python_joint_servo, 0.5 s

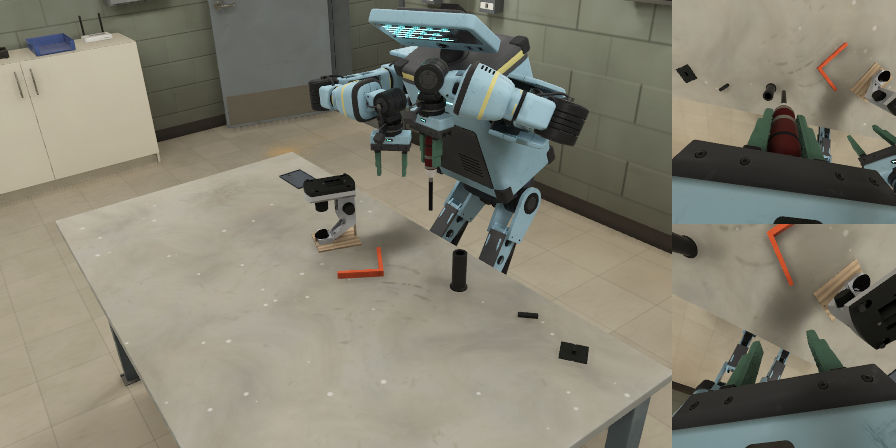R joints 115 7 -83 106 93 -97 57, 366 45 246, 0 0 -100, 69 -72 0, 62. L joints 137 57 -87 108 -70 108 -126, 438 298 384, -1 0 -100, 0 -100 0, 31. Torso joints 433. Base. Camera 1373 1366 983, -46 -75 -48, -83 55 -6
right.servo_j([2.002, 0.116, -1.444, 1.858, 1.623, -1.687, 0.987])
right.gripper.move(0.062)
left.servo_j([2.398, 0.999, -1.521, 1.877, -1.222, 1.877, -2.201])
left.gripper.move(0.031)
torso.move(0.433)
base.move(0.000, 0.000, 0.000)

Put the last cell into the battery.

right.servo_j([2.001, 0.116, -1.444, 1.857, 1.622, -1.687, 0.986])
left.servo_j([2.398, 0.998, -1.520, 1.875, -1.222, 1.878, -2.201])
left.gripper.move(0.021)
base.move(0.001, 0.079, -0.002)
